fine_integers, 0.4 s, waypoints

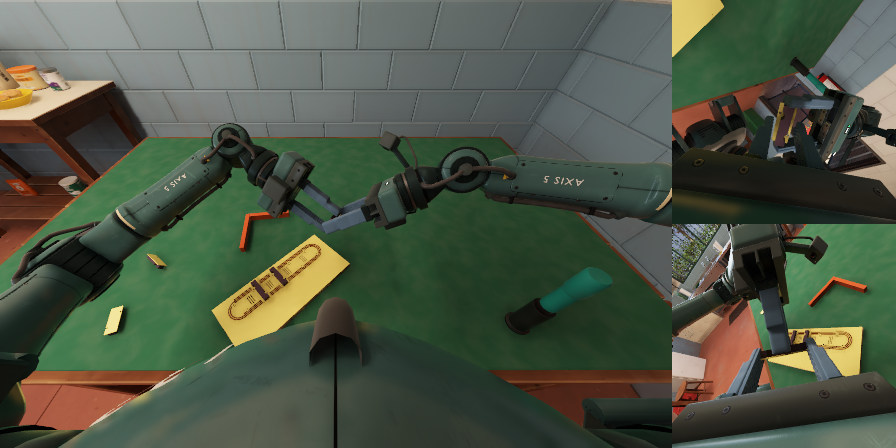R 384 0 225, 0 87 -50, 86 -25 -44, 58. L 389 14 226, -43 -80 -42, 24 -55 80, 29. Base. Head 0 48. Camera 108 0 518, 67 0 -74, 0 -100 0
38417,-43,22475,-18686,-10705,-6243,5837,38857,1400,22601,20644,6,-6319,2948,0,0,0,-13,8358

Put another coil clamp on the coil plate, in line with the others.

38415,-42,22476,-18685,-10702,-6243,4845,38898,1452,22584,20639,49,-6294,9,0,-1,0,-35,8352
